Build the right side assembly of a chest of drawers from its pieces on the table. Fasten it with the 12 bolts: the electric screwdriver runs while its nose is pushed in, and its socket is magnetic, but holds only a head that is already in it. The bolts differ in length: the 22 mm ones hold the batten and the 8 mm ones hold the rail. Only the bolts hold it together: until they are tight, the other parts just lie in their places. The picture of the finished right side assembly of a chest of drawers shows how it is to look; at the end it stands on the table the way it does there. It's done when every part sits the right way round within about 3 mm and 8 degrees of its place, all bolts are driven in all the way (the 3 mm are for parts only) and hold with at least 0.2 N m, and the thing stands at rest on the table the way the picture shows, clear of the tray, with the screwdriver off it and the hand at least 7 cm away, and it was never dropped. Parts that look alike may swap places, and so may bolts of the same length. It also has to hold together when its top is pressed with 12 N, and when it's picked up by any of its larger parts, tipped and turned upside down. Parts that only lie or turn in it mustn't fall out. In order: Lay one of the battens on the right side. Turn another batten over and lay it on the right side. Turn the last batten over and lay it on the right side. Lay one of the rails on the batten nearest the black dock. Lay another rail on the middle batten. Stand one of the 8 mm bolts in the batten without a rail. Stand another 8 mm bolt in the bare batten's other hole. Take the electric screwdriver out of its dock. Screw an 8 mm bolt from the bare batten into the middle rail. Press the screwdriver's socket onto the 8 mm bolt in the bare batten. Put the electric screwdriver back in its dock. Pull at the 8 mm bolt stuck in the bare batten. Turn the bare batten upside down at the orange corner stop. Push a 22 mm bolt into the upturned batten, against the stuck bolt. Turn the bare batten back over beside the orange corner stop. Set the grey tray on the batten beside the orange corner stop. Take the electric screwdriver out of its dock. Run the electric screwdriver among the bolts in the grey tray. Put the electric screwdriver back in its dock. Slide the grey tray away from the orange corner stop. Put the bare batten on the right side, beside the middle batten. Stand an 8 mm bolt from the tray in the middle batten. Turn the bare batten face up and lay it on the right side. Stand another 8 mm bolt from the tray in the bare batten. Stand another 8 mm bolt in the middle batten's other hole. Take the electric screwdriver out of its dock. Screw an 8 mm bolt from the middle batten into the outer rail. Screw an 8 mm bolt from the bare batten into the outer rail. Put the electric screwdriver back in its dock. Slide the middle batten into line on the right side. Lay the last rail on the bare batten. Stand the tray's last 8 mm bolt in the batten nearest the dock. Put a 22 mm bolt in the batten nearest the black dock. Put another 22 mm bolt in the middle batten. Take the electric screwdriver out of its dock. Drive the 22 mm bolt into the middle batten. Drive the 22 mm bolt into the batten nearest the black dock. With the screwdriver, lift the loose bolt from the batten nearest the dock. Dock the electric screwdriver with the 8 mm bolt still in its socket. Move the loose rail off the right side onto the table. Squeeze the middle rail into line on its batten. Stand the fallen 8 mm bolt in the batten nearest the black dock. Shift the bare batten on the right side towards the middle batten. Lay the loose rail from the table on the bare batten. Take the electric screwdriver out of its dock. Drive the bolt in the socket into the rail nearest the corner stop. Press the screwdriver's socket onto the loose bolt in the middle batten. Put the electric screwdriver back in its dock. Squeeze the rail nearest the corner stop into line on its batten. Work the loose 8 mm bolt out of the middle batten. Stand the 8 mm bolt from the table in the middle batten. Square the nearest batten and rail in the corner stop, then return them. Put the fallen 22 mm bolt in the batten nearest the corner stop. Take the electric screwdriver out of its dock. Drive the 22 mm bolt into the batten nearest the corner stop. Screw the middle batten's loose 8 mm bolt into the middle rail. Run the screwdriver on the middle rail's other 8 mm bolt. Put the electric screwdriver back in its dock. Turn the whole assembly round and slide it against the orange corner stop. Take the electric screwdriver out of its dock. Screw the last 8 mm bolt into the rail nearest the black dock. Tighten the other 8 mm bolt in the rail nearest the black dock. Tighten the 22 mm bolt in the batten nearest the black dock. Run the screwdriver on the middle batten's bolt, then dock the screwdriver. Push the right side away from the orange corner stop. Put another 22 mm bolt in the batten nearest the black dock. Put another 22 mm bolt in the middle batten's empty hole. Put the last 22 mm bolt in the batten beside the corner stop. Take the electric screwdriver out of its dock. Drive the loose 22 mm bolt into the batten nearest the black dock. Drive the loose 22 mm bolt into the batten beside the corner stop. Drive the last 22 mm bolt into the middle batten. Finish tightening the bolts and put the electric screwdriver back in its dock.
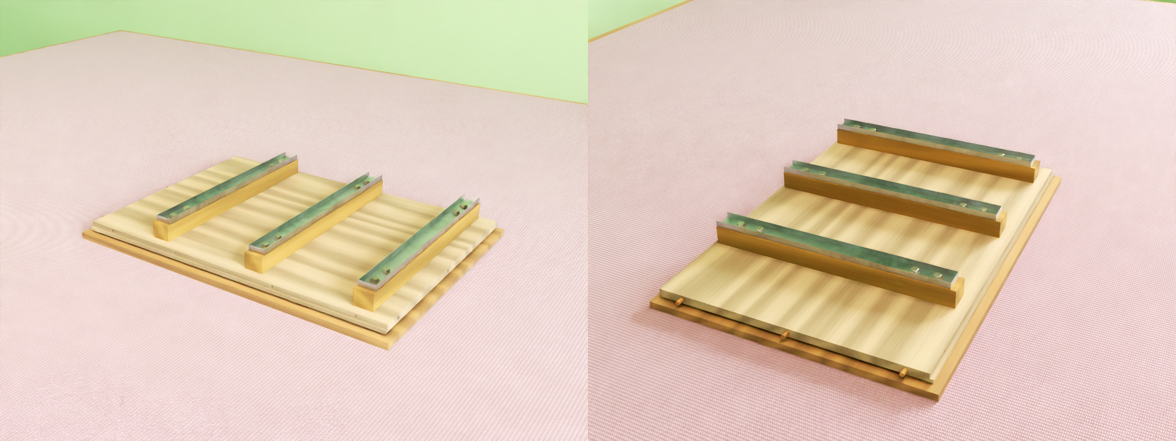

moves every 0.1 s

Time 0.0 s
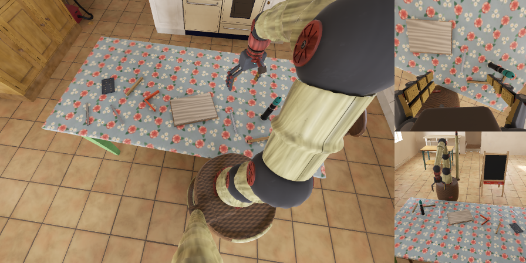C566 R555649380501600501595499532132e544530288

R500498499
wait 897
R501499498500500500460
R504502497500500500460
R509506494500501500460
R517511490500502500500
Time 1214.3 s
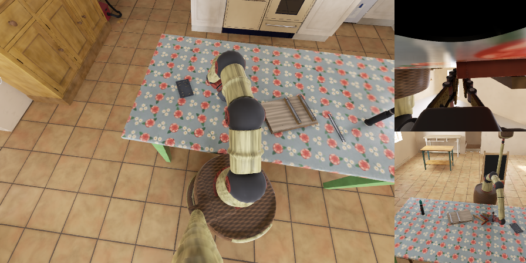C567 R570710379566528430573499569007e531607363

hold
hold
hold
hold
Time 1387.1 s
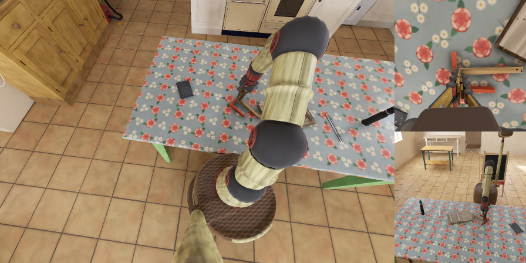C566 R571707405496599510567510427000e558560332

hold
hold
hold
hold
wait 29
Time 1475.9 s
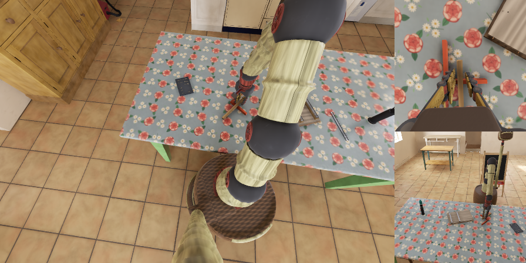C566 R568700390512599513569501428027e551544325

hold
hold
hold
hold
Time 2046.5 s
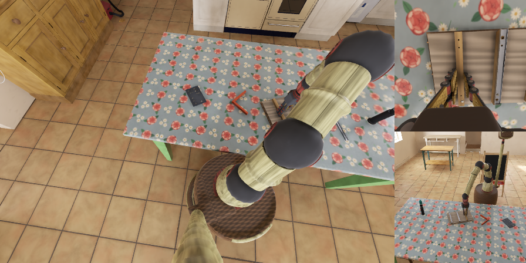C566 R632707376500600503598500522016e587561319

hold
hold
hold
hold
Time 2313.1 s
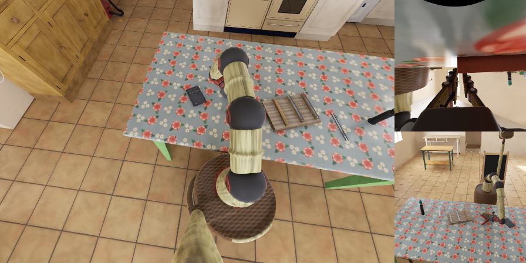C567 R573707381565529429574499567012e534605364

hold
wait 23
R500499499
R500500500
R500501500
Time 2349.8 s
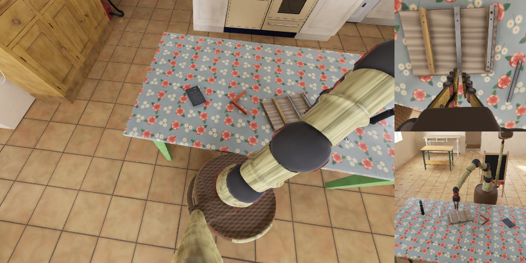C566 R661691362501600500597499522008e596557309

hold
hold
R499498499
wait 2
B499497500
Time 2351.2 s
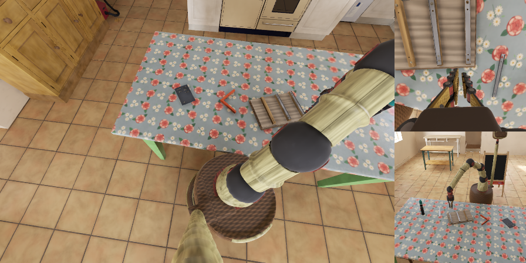C566 R661691362501600500597499522008e596557309

B479458499
B478456499
B477455500
B477455500
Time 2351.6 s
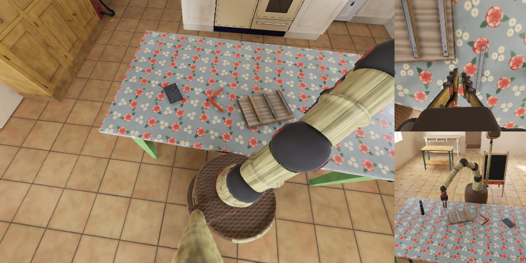C566 R661691362501600500597499522008e596557309

B478456499
B478457499
B479459500
B481461500
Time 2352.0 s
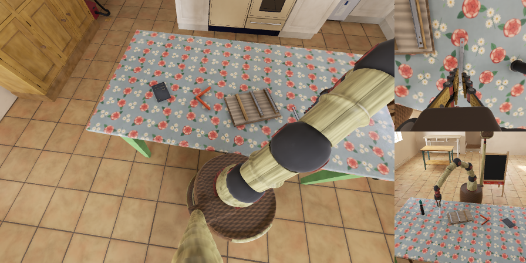C566 R660691362501600500597499522008e595557309

B482465499
B484469499
B486473500
B489478500
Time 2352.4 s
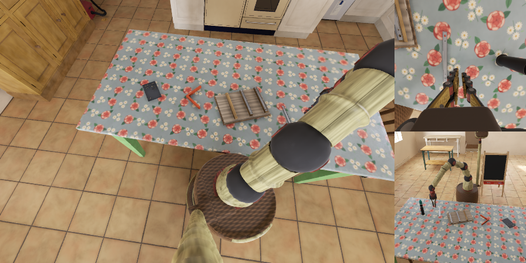C566 R660691362501600500597499522008e595557309

B492484500
B495489500
B497494500
hold
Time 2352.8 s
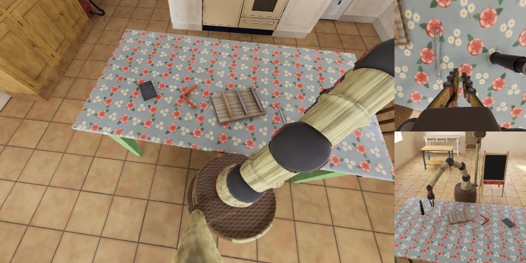C566 R660691362501600500597499522008e595557309

hold
hold
hold
hold
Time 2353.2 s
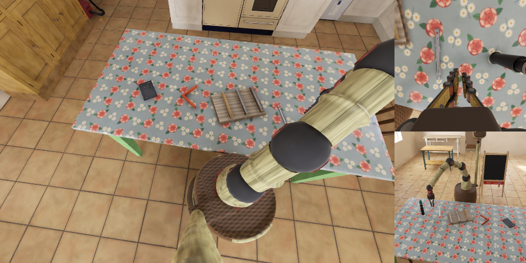C566 R660690362501600500597499522008e596557309

hold
hold
hold
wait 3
R499496499
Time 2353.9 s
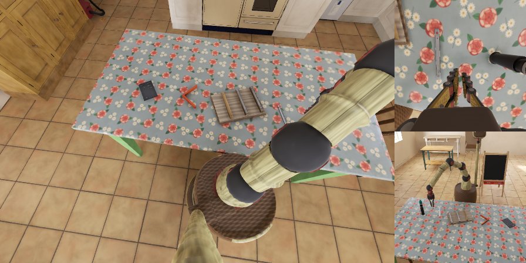C566 R660691362501600500597499522008e596557309

R499493498
R501487498500502500500
R503482499500504500540
R507475501500509500540
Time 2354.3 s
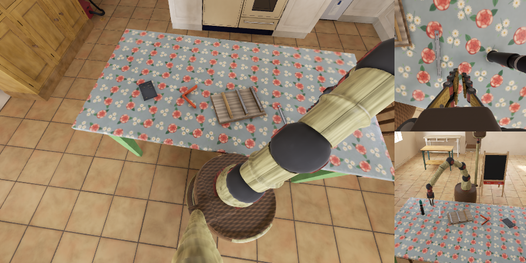C566 R661685362501600500598499518008e595555308

R511469501500515500540
R517464502500521500540
R521462502500526500540
R524461503500530500536
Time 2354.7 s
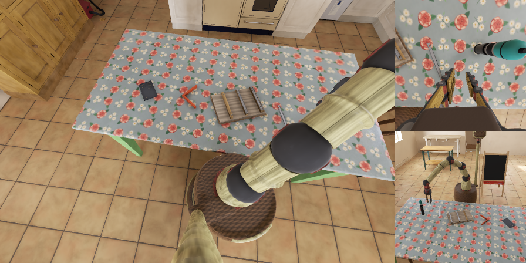C566 R669670363501600500599499485034e595553306

R525462503500532500500
R526463503500532500500
R527462503500532499500
R525463503500532499500
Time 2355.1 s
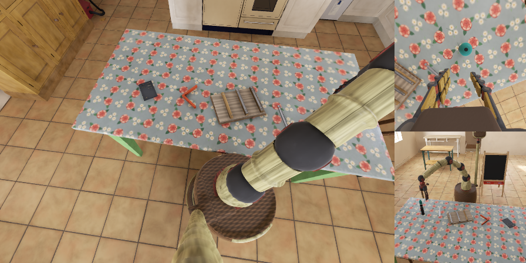C566 R681655365501600500581499441056e598553306

R524464504500532500500
R521471508500531500500
R519480514500531499500
R515492518500528499500
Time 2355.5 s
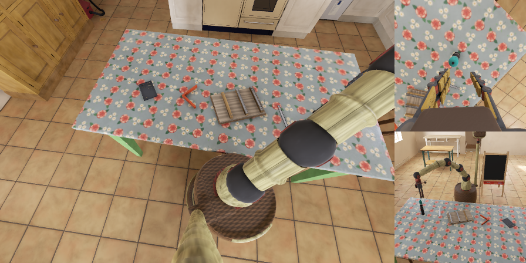C566 R690644370501600500545499411056e604557309

R511499520500524500500
R506503516501517500500
R503503511501511499500
R500501505501506499500
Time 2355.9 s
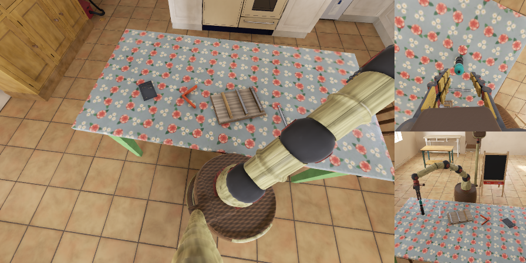C566 R692646376501600500524500403056e607564313

R499499501
R499499499500500500500
hold
hold
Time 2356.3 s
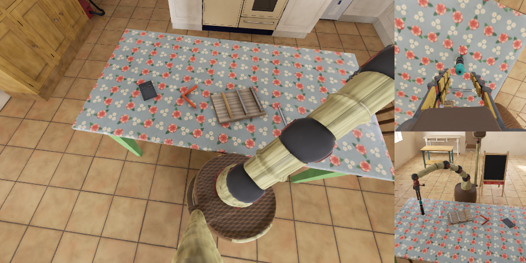C566 R692646377501600500523500403056e608564314

hold
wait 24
R499499499
R499500499
R499504499
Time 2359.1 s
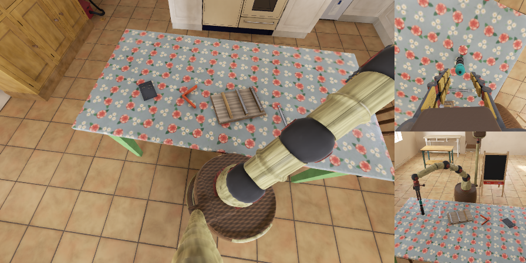C566 R692647377501600500523500403056e608564314

R498508499
R498514499
R499519499
R500523499
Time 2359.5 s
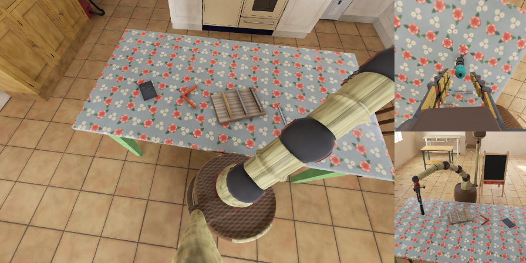C566 R692653377501600500523500403056e608566315

R500525499
R499527499
R499528499
R499528498
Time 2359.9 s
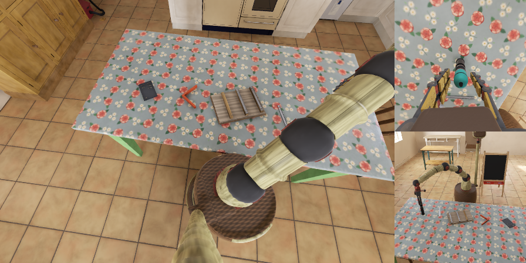C566 R692667377501600500523500403056e610569316

R499527498500500500490
R499524498
R498520498
R498515498501500499500
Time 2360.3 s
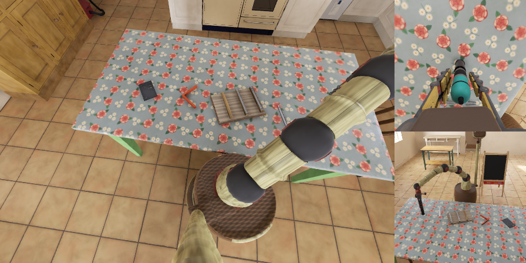C566 R692677377501600500523499403045e612573317

R499510498
R499505499
R499502499
R499500500
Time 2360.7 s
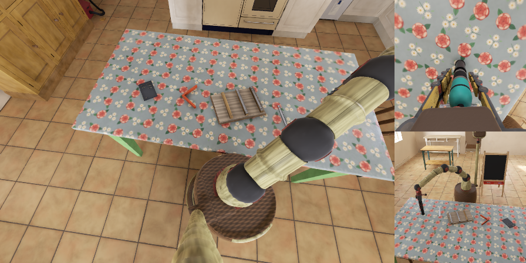C566 R692680377501600500523500403046e612574317

R499499499500500500460
R499498499500500500460
R500498499500500500460
hold
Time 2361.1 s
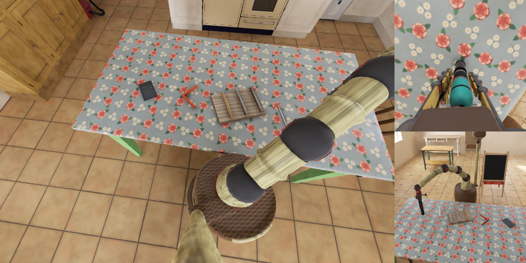C566 R692680377501600500523500403042e612574318

hold
R499497498500500500462
hold
hold
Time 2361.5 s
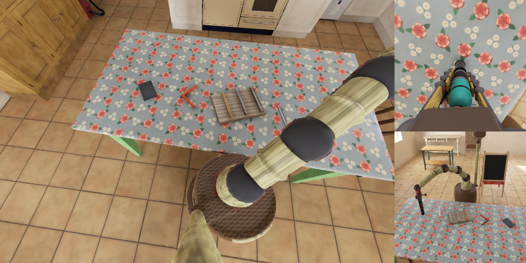C566 R692680377501600500523499403034e612574318

hold
hold
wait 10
R499495499
R498493499
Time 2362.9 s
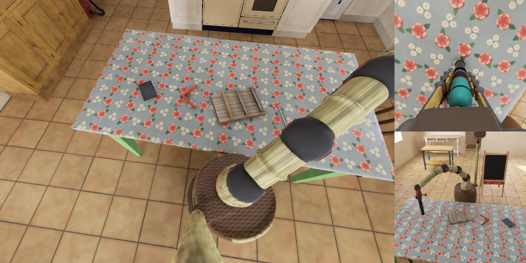C566 R692680377501600500523499403034e612574318

R498490499
R499486499
R500481499
R501476499
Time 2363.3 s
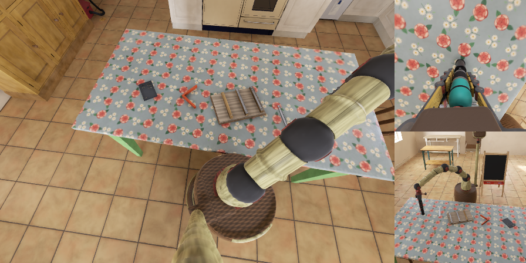C566 R691676377501600500523499403034e611572317

R500472499
R499469498
R499467498
R500465499
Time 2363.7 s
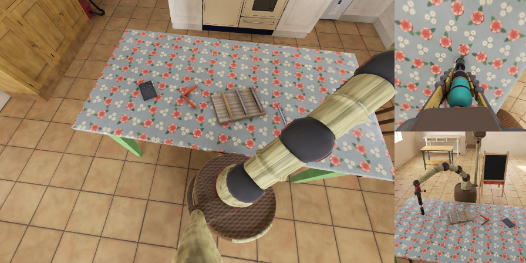C566 R692664377501600500523500403034e609568315

R500464499
R500466499
R500470499
R499476499
